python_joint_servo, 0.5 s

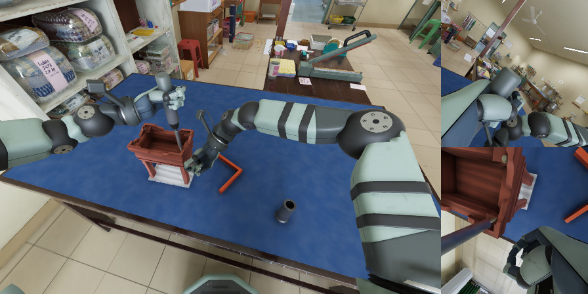R joints 110 14 66 84 29 -51 54, 427 107 949, -62 77 -14, 19 -2 -98, 0, tips 15 33 90, 17 41 91, 5 37 57, -8 35 50. L joints 147 48 21 116 -40 -12 23, 478 73 1159, -22 -97 2, -98 22 -1, 0, tips 29 -55 85, 17 -33 55, 5 -33 55, -8 -29 51. Torso joints 649. Base. Head 0 48. Camera 134 1 1380, 67 0 -75, 0 -100 0
right.servo_j([1.911, 0.239, 1.155, 1.473, 0.512, -0.892, 0.942])
right.gripper.move(0.000)
right.move_thumb(0.015, 0.033, 0.090)
right.move_index(0.017, 0.041, 0.091)
right.move_middle(0.005, 0.037, 0.057)
right.move_ring(-0.008, 0.035, 0.050)
left.servo_j([2.557, 0.840, 0.364, 2.018, -0.694, -0.206, 0.405])
left.gripper.move(0.000)
left.move_thumb(0.029, -0.055, 0.085)
left.move_index(0.017, -0.033, 0.055)
left.move_middle(0.005, -0.033, 0.055)
left.move_ring(-0.008, -0.029, 0.051)
torso.move(0.649)
base.move(0.000, 0.000, 0.000)
head.move(0.000, 0.837)

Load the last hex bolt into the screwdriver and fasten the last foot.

right.servo_j([1.912, 0.240, 1.155, 1.475, 0.512, -0.891, 0.942])
right.move_thumb(0.015, 0.035, 0.089)
right.move_index(0.017, 0.040, 0.090)
left.servo_j([2.564, 0.840, 0.362, 2.018, -0.690, -0.208, 0.408])
left.move_thumb(0.029, -0.056, 0.085)
left.move_index(0.018, -0.040, 0.048)
left.move_middle(0.005, -0.040, 0.047)
left.move_ring(-0.009, -0.039, 0.045)
